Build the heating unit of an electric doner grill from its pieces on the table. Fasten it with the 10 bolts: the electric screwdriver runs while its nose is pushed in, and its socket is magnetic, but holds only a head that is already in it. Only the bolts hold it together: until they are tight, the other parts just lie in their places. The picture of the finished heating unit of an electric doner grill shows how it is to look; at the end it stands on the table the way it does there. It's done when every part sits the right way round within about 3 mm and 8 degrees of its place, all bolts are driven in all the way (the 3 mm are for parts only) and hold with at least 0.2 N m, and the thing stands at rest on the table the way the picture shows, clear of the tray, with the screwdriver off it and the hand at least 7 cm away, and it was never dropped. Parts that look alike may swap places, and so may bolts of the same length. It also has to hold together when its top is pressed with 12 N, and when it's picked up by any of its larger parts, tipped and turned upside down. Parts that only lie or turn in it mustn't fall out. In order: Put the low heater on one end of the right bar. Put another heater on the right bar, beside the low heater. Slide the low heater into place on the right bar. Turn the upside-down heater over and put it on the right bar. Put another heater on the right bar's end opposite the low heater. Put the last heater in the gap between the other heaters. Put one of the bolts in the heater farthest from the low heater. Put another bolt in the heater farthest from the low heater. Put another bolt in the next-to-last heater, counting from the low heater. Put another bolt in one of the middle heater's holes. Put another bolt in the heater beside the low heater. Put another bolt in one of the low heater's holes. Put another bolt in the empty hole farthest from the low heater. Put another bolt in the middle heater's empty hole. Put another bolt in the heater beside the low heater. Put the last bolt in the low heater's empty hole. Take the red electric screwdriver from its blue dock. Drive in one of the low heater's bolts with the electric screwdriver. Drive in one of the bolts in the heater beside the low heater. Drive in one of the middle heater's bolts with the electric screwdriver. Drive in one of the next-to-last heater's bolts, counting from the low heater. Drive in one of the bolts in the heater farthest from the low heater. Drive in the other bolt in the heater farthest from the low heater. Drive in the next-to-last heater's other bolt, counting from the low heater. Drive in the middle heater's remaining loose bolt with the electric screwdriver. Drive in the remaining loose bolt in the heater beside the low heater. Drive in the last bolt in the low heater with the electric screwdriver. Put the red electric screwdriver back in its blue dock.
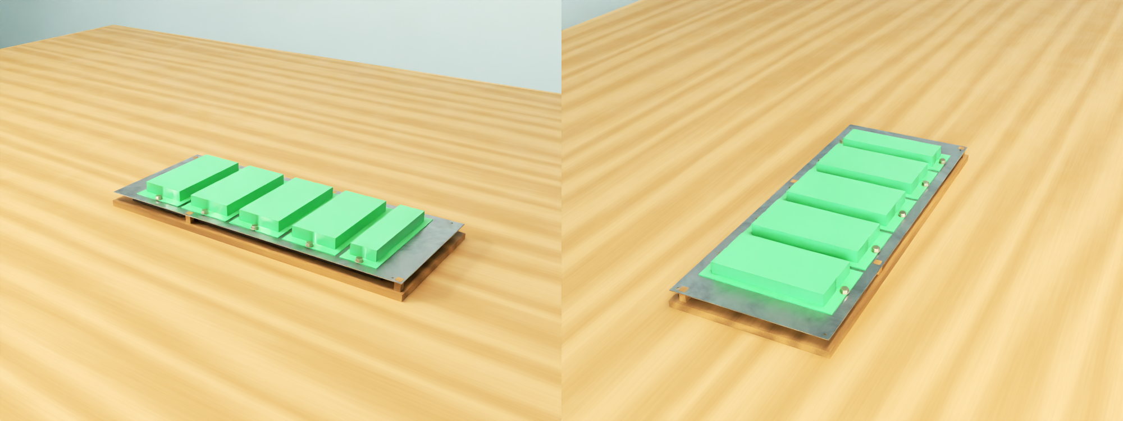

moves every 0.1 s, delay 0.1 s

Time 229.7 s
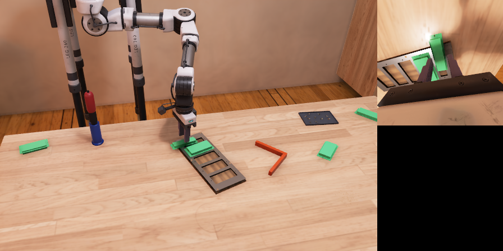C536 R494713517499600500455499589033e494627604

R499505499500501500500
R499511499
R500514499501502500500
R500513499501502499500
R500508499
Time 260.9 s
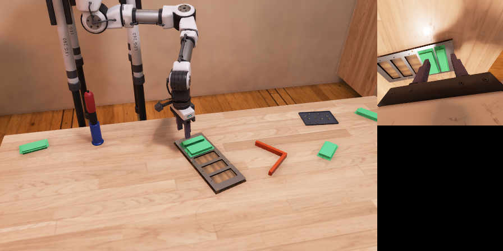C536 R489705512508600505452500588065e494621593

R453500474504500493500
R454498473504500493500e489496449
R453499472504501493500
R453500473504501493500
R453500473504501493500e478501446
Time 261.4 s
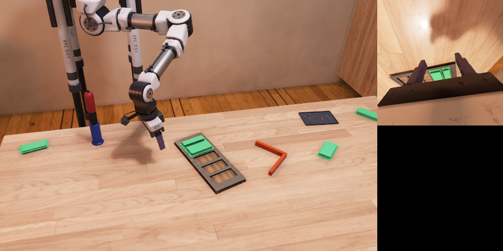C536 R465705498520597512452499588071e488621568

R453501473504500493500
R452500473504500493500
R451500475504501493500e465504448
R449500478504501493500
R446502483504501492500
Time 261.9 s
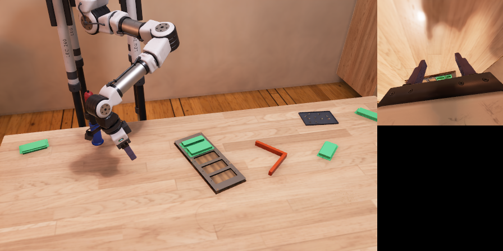C536 R441705485533593518453499588071e471622541

R444504489504501492500e455508457
R443500491503501492500
R443499495503500493500
R444500500504500493500e449498468
R446502506504501493500e447492471
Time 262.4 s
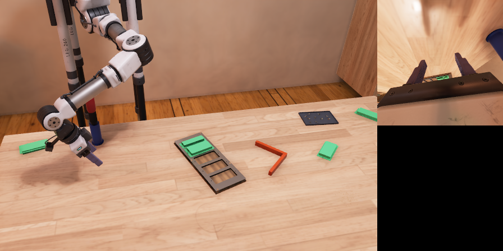C536 R412705480545586524454499589071e447625522

R446501509504501493500e445488475
R446500514503501493500e447493480
R447500518503500493500e448497484
R447501521503500494500e447497488
R447498519504500494500
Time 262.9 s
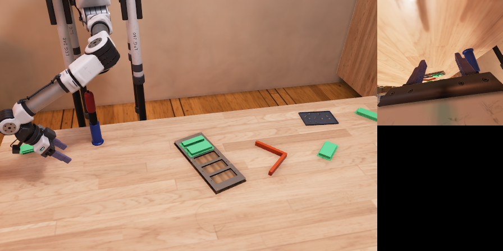C536 R385706487556578529454500589071e420622512

R447498519504501494500e447506494
R448499519504501494500e443503497
R447502520503501493500e439502501
R446502520503500493500
R445500520503500494500
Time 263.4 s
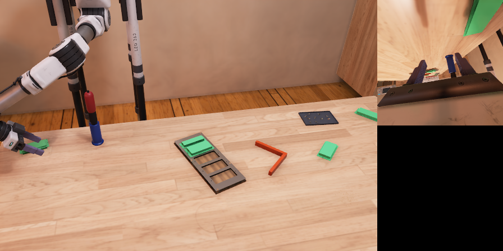C536 R358706497565569532456499590071e391625511

R446498521503500494500e444516513
R451502520503501494500
R459508517502501495500e451518520
R473515510502500497500
R487520505
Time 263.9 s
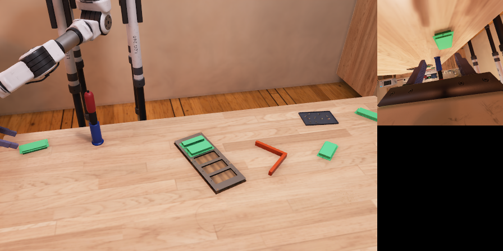C536 R334707506571561535456499590071e365634519

R496519502500500500500
hold
hold
hold
hold
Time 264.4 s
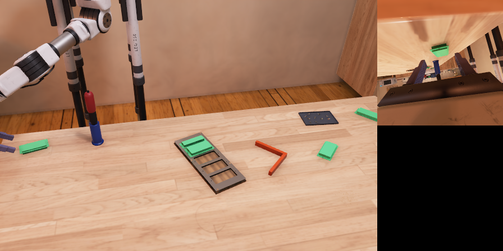C536 R332713507571560536456499590071e363638521

hold
hold
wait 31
R502503501500500500492
R505510503
R509517506e504505499
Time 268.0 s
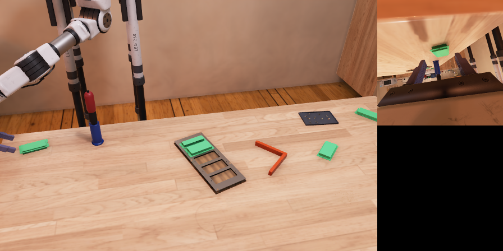C536 R332714507571560535456499590071e364638521

R510520507
R509517506
R505510503500501500500
hold
hold
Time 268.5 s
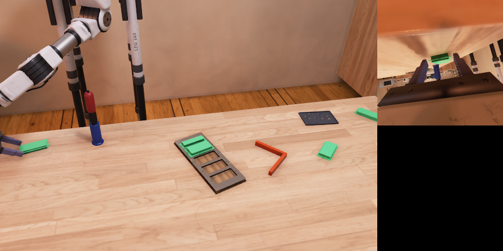C536 R336721509572560535457499590063e366641521

R500500500500500500460
R500500500500500500460
R500501500500500500490
R500500500500500500490
R500500500500500500490
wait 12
R500494500501501500500
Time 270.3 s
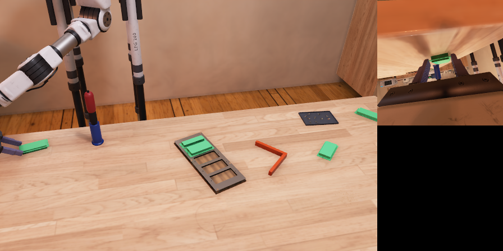C536 R336721509572560535457499590052e366641521

R501486499503502501500
R503480499508506504500
R505478501514511506500
R507479502519516508500e513484492
R507479502523519510500e509478493
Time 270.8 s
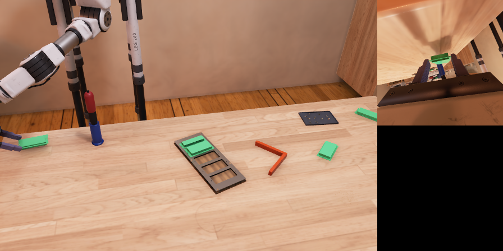C536 R337712510572560535471480594052e371635517

R509479501526522512500e511479493
R509478501529524514500e512480495
R509480502532526515500e511481496
R508482503533527515500e508482497
R509485504535528515500e509484497
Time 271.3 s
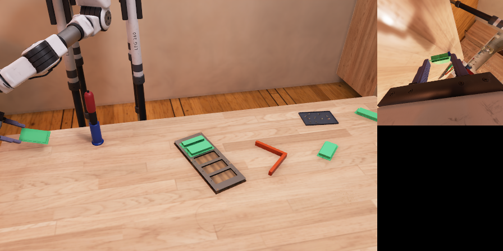C536 R342702511572560535520434573052e376625514

R510485504536529516500e512487496
R509488505537530517500e510486497
R508489505537531518500e511489498
R508494505536531517500e507489499
R508496504536530517500e510495498
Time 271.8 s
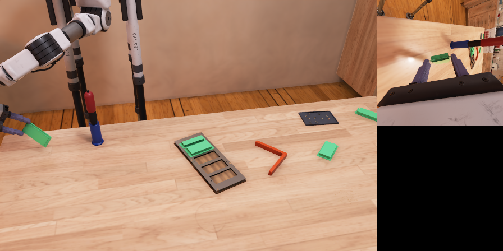C536 R347697513572560534564423500052e382619513

R508497504535529516500e507494499
R507502506534528516500e506499499
R507504505532527515500
R506504504531525514500e511508497
R506506505528523513500
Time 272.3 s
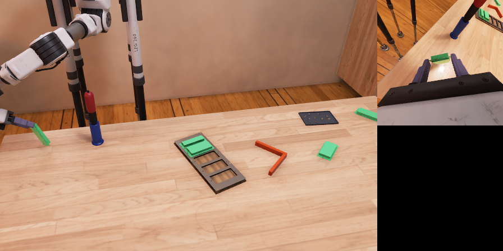C536 R350697516572560534563462432052e386619512

R505504504525520512500
R505504504521517510500e509508498
R505502504517515508500
R503504503511510506500
R500506501
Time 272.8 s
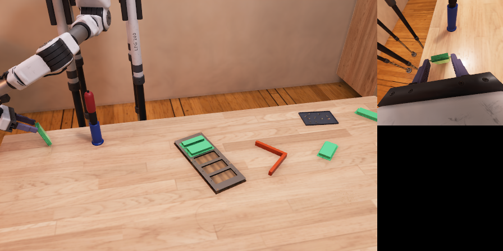C536 R353699517572561534543499410052e390623511

R496506499500500503500
R493504497497500505500
R490506496495500509500
R488507494495500511500e506494499
R485510493494500513500
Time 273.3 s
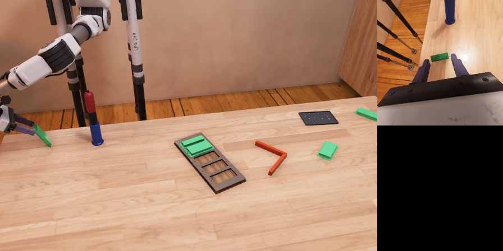C536 R349702516565569531543500410052e391623511

R484512492493499514500
R484515492492499516500
R484517492492500517500
R485518493492500517500
R486519494492500517500
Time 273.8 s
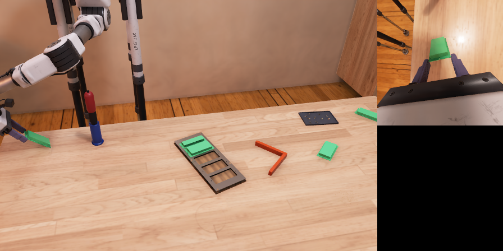C536 R341709512545587521543500410053e397623510

R488519494492499517500
R489519494492499516500
R491517495492499515500
R493515497493500514500
R494513498494500513500
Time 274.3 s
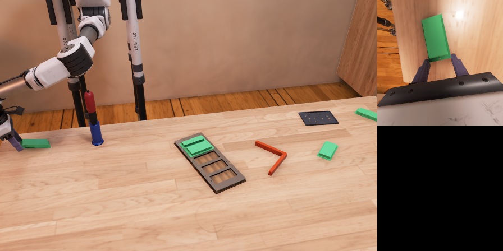C536 R336717509520598509543499410052e408627510

R496512498495500512500
R497511499495500510500
R499510499496500508500
R499508500497500506500
R499505501498500505500
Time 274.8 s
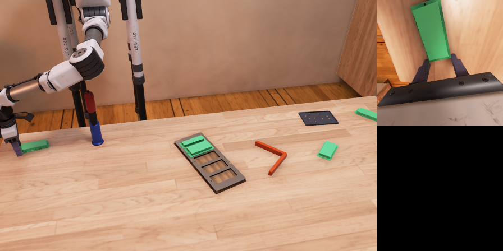C536 R334723508504600501543499410052e416630511

R499503501498500504500e505499500
hold
hold
hold
hold
R500501500500500500514
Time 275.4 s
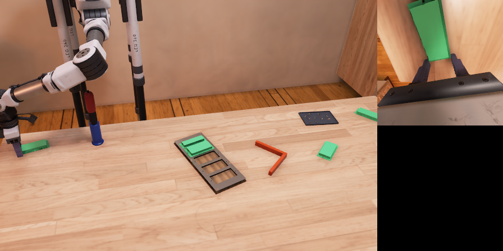C536 R334723509500600499543500410052e417630512

R500501500500500500509
hold
hold
hold
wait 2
R505499502
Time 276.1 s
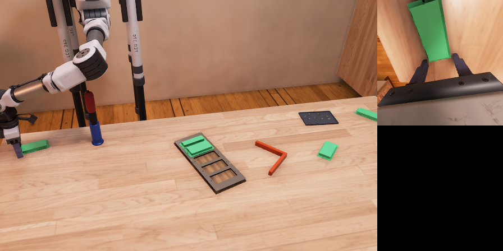C536 R334724509500600499543500410061e417630512

R511498505
R519497509
R523498511
R522499510
R518500508
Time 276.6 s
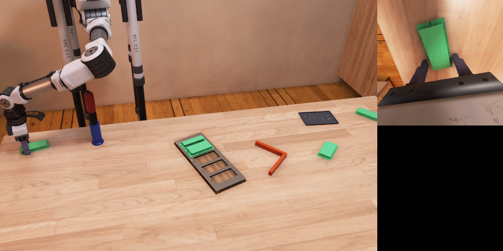C536 R343723513500600499543499410061e426629513

R511500505
hold
hold
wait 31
R501499500
R503498501500499499460
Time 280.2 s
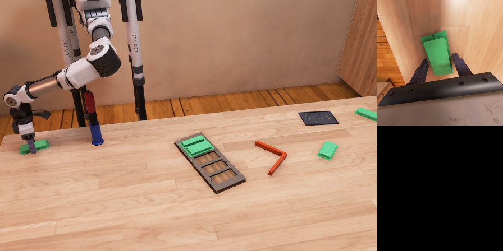C536 R345723514500600499543499410061e429628514

R503498501501499499460
R502499501501499500460
R500500500500500500460
R500500500500500500460
R500500500500500500490
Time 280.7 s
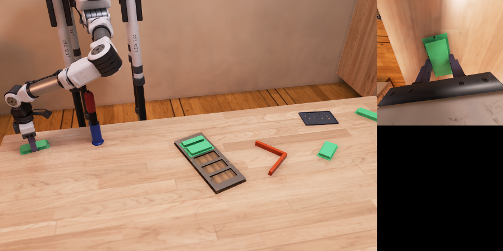C536 R346722514501600500544500410042e429628514

R500500500500500500490
R500500500500500500490
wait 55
R500498500
R500490501e500490500
R503480500500499500500
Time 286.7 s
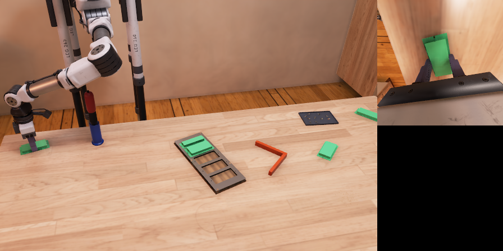C536 R346721514501600500544500410042e429627514

R514473495499493500500
R529474490500486500500
R544481483500480500500
R553490481500476500500e546488522
R555495479500474500500
